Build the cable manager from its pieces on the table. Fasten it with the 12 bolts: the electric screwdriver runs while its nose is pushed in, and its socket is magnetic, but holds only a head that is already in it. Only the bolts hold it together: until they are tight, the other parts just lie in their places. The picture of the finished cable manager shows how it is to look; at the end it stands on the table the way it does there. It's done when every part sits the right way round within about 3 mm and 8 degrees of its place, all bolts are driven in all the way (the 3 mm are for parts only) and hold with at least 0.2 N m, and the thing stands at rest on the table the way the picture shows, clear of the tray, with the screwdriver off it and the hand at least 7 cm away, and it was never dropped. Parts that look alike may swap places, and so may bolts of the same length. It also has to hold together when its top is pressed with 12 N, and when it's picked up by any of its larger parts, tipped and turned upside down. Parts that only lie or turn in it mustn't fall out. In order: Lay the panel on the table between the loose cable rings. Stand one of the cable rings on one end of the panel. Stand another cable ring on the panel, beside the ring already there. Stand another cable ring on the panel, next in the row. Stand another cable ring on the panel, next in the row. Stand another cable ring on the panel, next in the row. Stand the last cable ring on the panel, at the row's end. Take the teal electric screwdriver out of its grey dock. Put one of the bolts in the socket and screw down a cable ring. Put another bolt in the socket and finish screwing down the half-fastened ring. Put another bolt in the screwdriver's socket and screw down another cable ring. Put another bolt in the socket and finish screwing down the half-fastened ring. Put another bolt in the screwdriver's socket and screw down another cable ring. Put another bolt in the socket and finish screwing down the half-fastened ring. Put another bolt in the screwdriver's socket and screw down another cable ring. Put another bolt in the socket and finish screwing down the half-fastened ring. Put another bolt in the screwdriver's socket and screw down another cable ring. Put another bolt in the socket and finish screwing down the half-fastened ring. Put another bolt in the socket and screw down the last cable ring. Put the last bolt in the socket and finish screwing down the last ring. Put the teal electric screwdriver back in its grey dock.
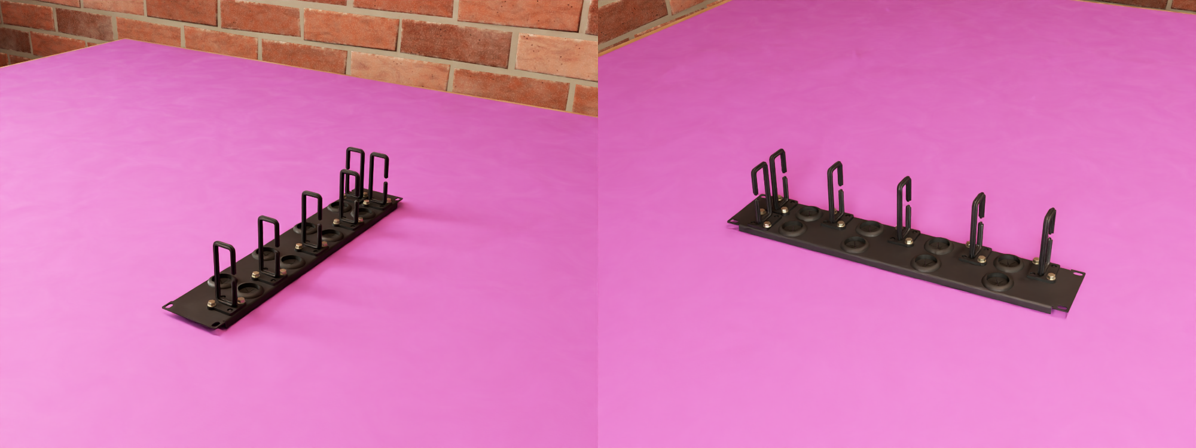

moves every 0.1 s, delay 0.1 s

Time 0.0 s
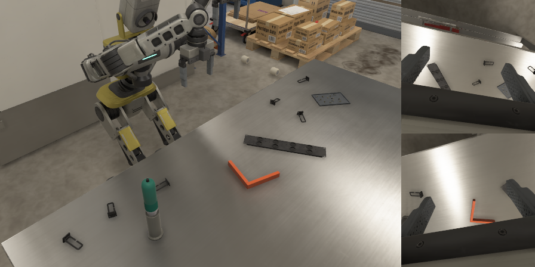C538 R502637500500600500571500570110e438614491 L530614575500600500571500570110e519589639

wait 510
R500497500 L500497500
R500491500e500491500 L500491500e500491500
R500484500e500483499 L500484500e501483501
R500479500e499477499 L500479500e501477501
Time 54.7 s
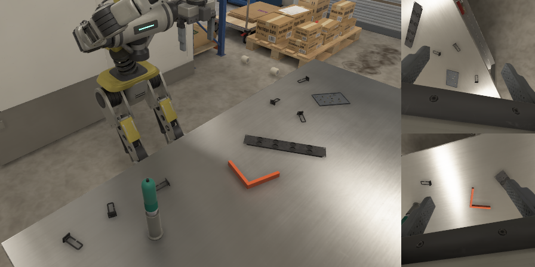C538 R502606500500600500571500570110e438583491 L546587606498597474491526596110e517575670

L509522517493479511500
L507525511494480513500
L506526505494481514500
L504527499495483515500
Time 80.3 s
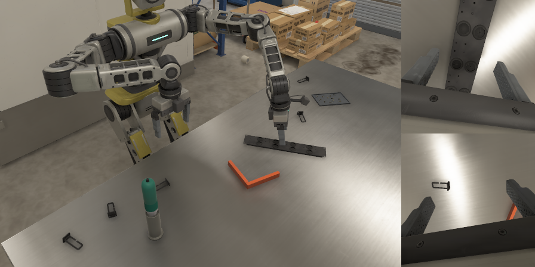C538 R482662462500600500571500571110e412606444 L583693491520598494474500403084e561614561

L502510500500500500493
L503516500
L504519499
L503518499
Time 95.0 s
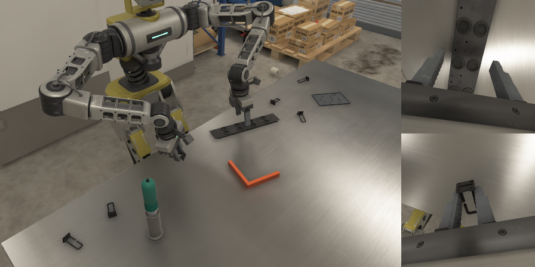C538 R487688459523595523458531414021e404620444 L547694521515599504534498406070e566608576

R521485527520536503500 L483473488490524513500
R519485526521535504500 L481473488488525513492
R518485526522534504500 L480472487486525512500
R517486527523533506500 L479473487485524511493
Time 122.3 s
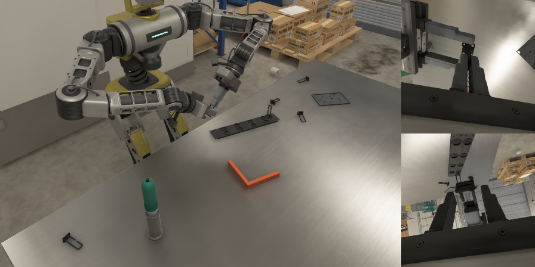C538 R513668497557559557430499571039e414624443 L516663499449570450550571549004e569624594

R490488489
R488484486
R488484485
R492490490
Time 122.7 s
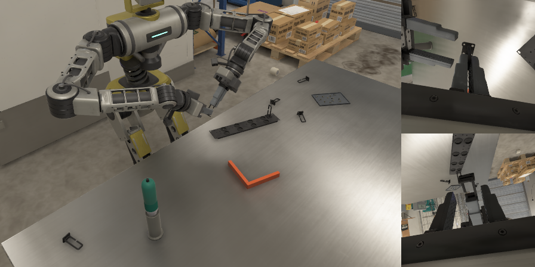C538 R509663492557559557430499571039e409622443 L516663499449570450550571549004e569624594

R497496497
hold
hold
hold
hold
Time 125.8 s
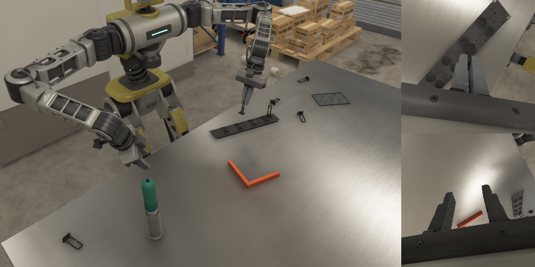C538 R460678438532589532482472594041e379615452 L549677522481596481414493550004e569615603

R465514462497512511500 L523510517513461497500e500496501
R465513463497512511500e497504502 L523511517512461496500
R465511462496513510500 L522510515510463495500e500496499
R465512461495513510505 L519514515509466495500
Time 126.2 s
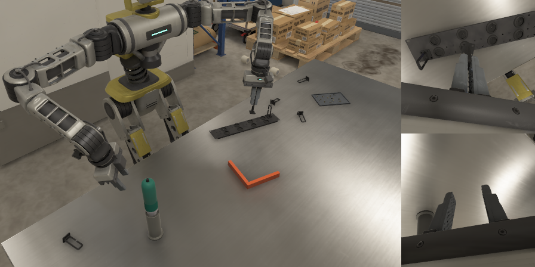C538 R444684421523595523505476597041e378616453 L559681529494600493400493493004e569613604

R466509459495513509500 L513515509506475496500
R467509460495513509497 L507519505504486498500
R468510460494513509500 L503516501502494499500
R467511461494513509500 L501511500
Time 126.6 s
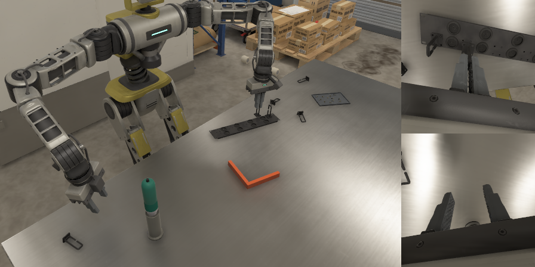C538 R429688403513598512527485595043e379616452 L564688532499600500408499462004e569614602

R467511463494513508500 L500505500
R468511466494512507500
R475509473495509506500
R484506482496506504500
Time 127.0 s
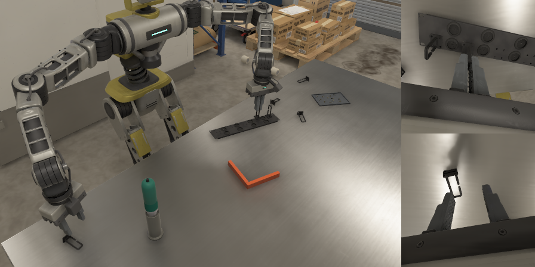C538 R415693388503600503546496589043e384618450 L564690532500600500408500461004e569615602

R492503491497503502500
hold
hold
R500500500
hold
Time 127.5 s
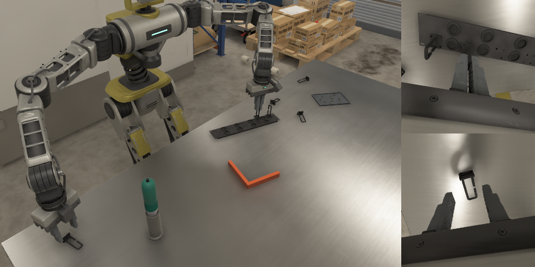C538 R412694384500600500549500587043e386619449 L564690532500600500408500461004e569615602

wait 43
R500502500 L500501500
R501507500 L501502500
R501512501500501500497 L501503501
R501516501500500500507 L500504501
R500517500 L500505501
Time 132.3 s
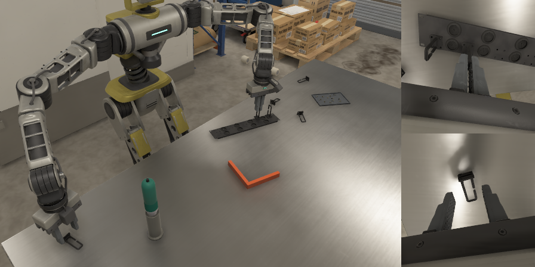C538 R412697385500600500549500587040e387620449 L564691532500600500408500461004e569616602

R500515500500500500500 L500504500
R500512500 L500503500
R500508499 L500503501
R500505499 L500503501
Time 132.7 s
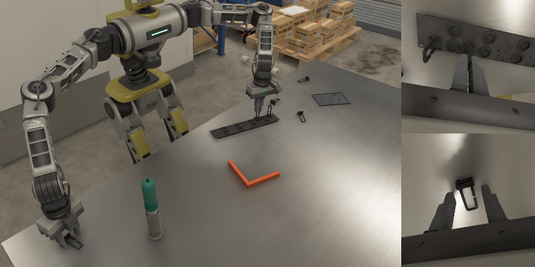C538 R412703385500600500549500587040e389623448 L564693533500600500408500461004e569617601

L500502500
hold
hold
R500500500500500500460
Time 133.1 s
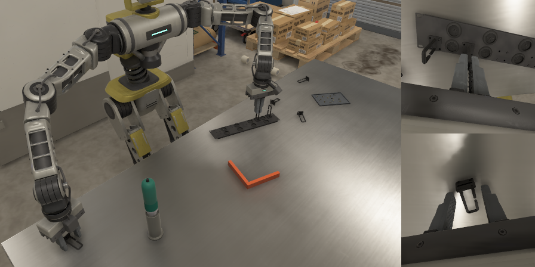C538 R412704385500600500549500587040e390624448 L564694533500600500408500461004e569617601

hold
hold
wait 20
L500500500499500500514
R500496500 L500501500499500500508
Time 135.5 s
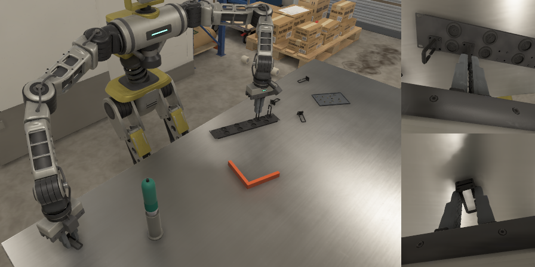C538 R412704385500600500549500587021e390624448 L564694533500600500408500461004e569617601

R500490501 L500501500500500500514
R506485507501498499500 L500500500
R514483515503495497500
R524484526505491495500 L500497500
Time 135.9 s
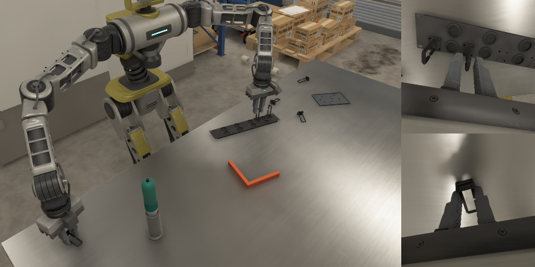C538 R413701386501600501548499588021e388622449 L564694533500600500408500461018e569617602

R531486536506488494500 L500494500
R535488540506487492500 L499486499499503500500
R535491540506487491500 L497477497499507501504
R535492541506487491500 L491476493497516503500
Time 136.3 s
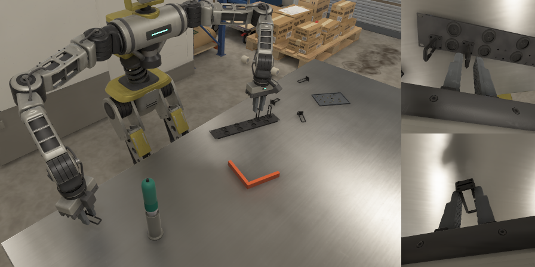C538 R426694400509599508533489594021e381619451 L564691533500600499407499463018e569616602

R536491542506487491500 L485481490494527504500
R538490541505487491500 L482485488491535504500
R539489539504488491500 L480486487489538505500
R539488539504488490500 L478486486488539504500e500497501
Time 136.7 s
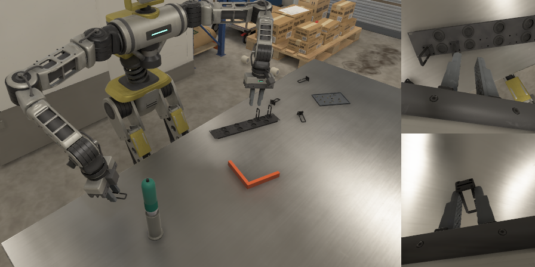C538 R442690418519596519512479597021e378618453 L558682529493599492400493500022e569614604

R539488540504488490500 L477485486487539502504
R536488540504488490500 L477485485486539501500
R535488540504488489500 L478486486485539500500
R535487540503488488500e507499496 L479486486483538499500
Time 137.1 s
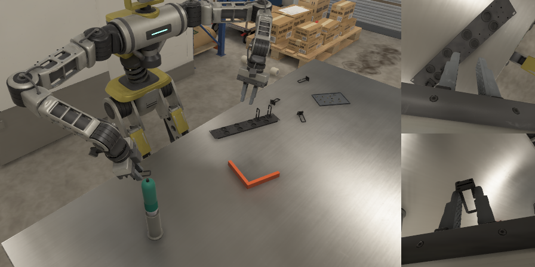C538 R458685435529592528490473596021e380618452 L549675522481596480418495556026e569613604

R535487540502488488500 L479485485482537498500
R534487539502489488500 L479485485481537496500
R533488538502489488500 L479485485480537495500
R533489538502489488500 L479485486479535494500
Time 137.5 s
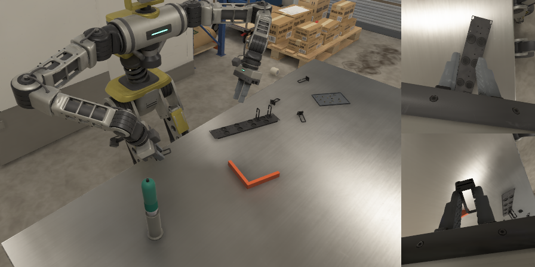C538 R474679453538585537469474591021e384619450 L539669516470590469462518591026e569615604

R534491539502489488500 L480485487479534494505e500502498
R535489539501490487500 L480484487478534492500
R535486538500491487500 L480485486476533491500
R535486539500491487500 L479485486475531491500
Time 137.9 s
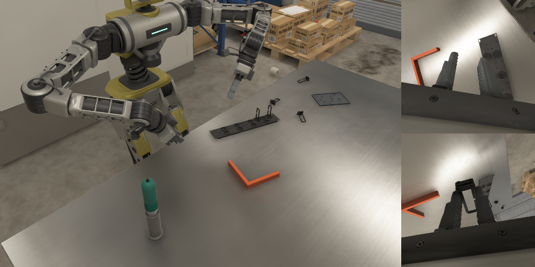C538 R487675467545577545452478585021e392621447 L531663511461583461507545589031e569616602

R535486540501491486500 L480484485475530491500
R535486538500491486500 L483488489480524492500
R533486536500492487500 L489492493486516494503
R528489530500494489500e527505497 L495496497492508497500
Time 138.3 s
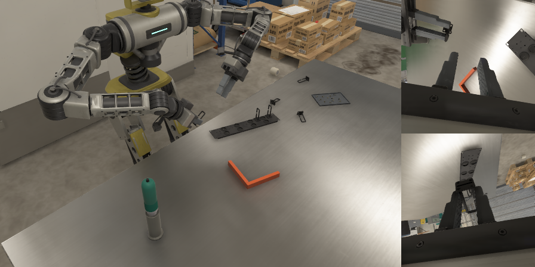C538 R504669487554566553436491576021e404625445 L522656504451573452552569551031e569620600

R521494521500496492500 L499498498e501498500
R511498510500497496500 L500499500500500500496
R504499503500499498500 L500499500
R500500500
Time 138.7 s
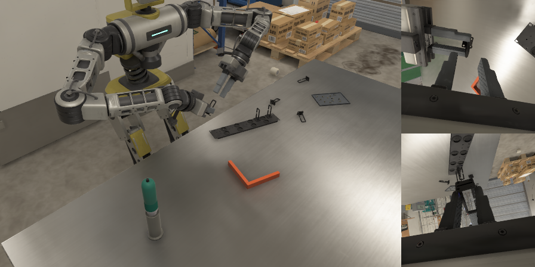C538 R514665496557559557429500571021e413628444 L521654503450570450557571542030e569620600

hold
hold
hold
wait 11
L500500500500500500495
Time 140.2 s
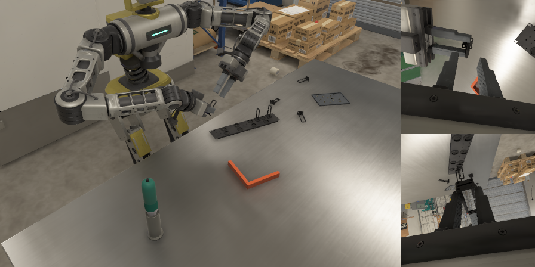C538 R514665496558559557430500571021e413628444 L520654503450571450557570542030e569620600

L498502498
L496505496500500500495
L493508494
L492510492
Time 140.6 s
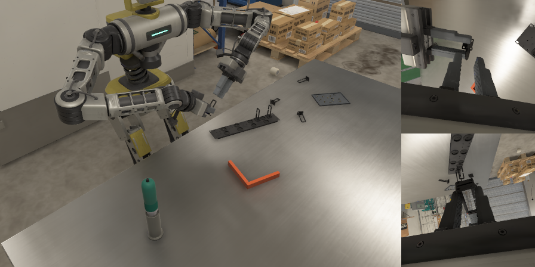C538 R514666496558559557430500571021e413628444 L519656502450571450557570542020e569620599

L492511492500499500500
L494510493
L495507495
L497505497
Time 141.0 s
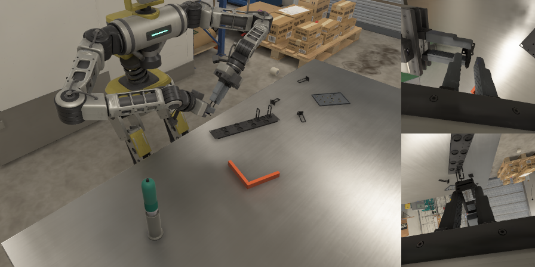C538 R514665496558559557430500571021e413628444 L516660499450571450557571542020e569622594

L498503498
hold
hold
L500500500500500500480
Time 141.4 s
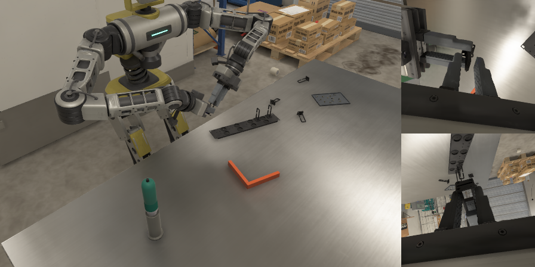C538 R514665496558559557430500571021e413628444 L515661498450571450557570542020e569623593

hold
hold
hold
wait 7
R500500500500500500518
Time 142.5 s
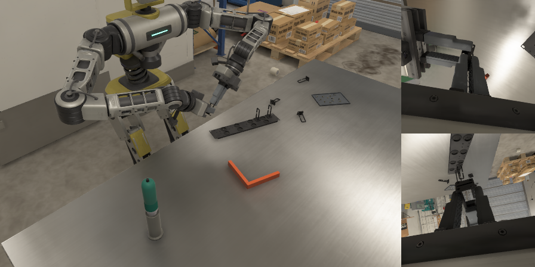C538 R514665496557558557429500571021e413628444 L515661498450570450557571542004e569623593

hold
hold
hold
hold
hold
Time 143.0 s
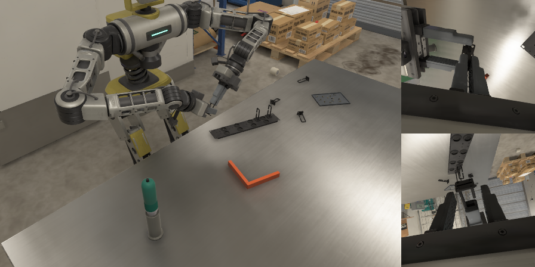C538 R514665496557558557429500571039e413628444 L515661498450571450557570542004e569623593

R499499499
R493493493
R488488487
R486487485
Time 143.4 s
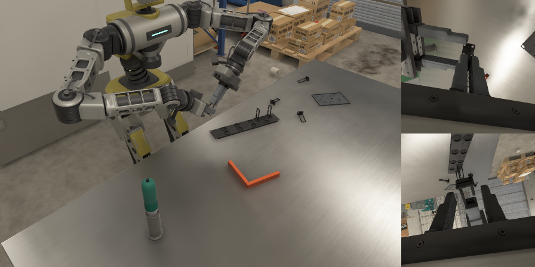C538 R512663494557558557429500571039e411627444 L515661498450571450557570542004e569623593

R487490486
R492494492
hold
hold
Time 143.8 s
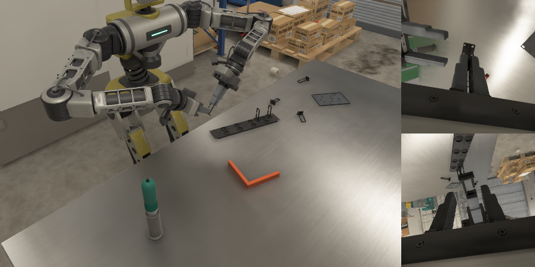C538 R507660490557558557429500571039e405625444 L515661498450571450557570542004e569623593

hold
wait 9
L501500501
L506500504501501498500
L511503509503502495500
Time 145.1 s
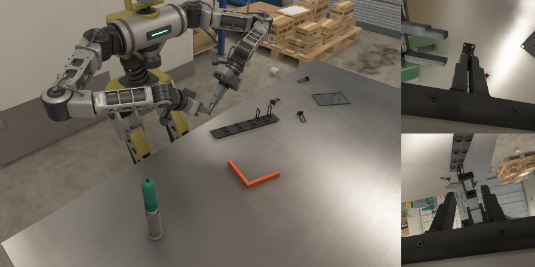C538 R507660490557558557429500571039e405625444 L516661499450571450557570542004e569623593

L520510516507503489500
L528519523511505484500
L533524527513507481500
L535526528515508480500
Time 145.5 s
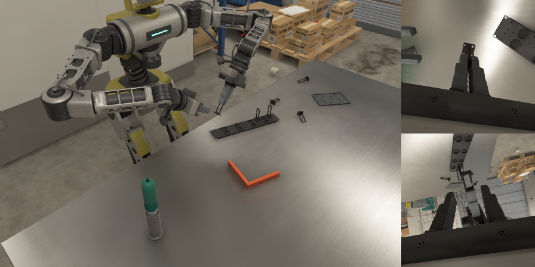C538 R507660490557558557429500571039e405625444 L526667506462584462571553546004e569620596

L536526529515508480500e501489498
Re500498500 L534525529516508481500
L534524529516507482500e500495497
L532523527514507484500
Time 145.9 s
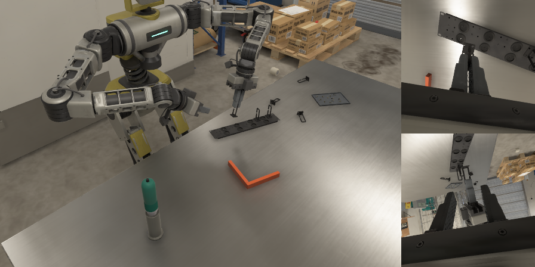C538 R507659490557558557429500571039e405625444 L541678519485598487588519544004e569616595

L523526520510506489500
L513524511506503493500
L505518504503501497500
L502512500
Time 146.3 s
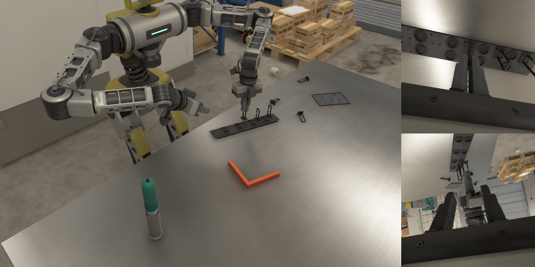C538 R507660490557558557429500571039e405624444 L550689527500600501592500539004e569618594

L500506499
hold
hold
L500500500
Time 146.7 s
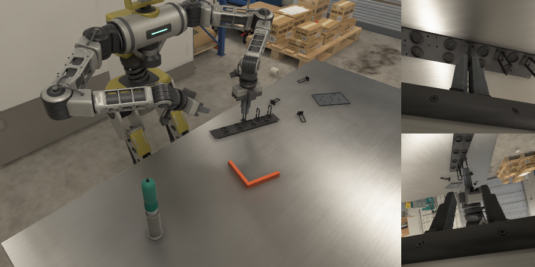C538 R507660490557558557429500571039e405624444 L550691526499600501592500539004e569619594

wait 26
L500501500
L500502499
L500504499
L500505499
L500504499
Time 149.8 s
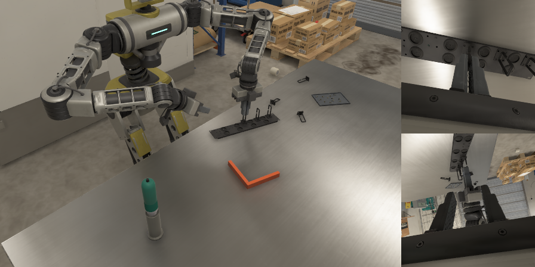C538 R507660490557558557429500571039e405624444 L550692526499600501592500539004e569620593

L500503499
L500503499
L500503500
hold
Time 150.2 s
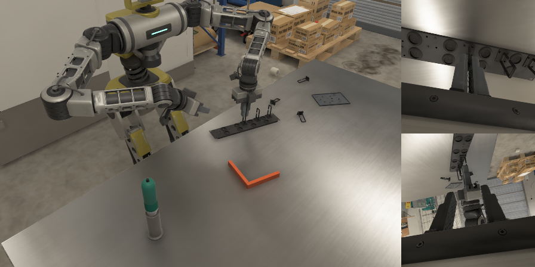C538 R507660490557558557429500571039e405624444 L550693526499600501592500539004e569620593

L501502500
hold
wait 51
L500502500500500499515
L500502500500500499507
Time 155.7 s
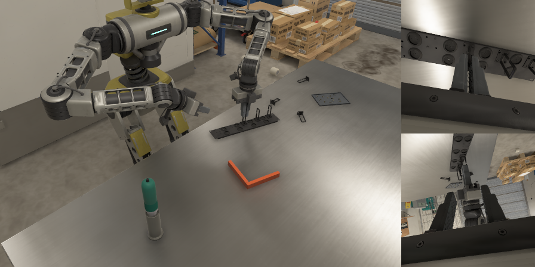C538 R507660490557558557429500571039e405624444 L550694526499600501592500539004e569620593

hold
hold
L500500500500500500507
hold
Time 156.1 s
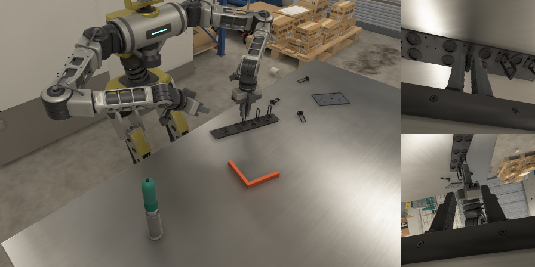C538 R507660490557558557429500571039e405624444 L550694526500600501592500539011e569621592

hold
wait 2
L500499500
L500496500
L501489500
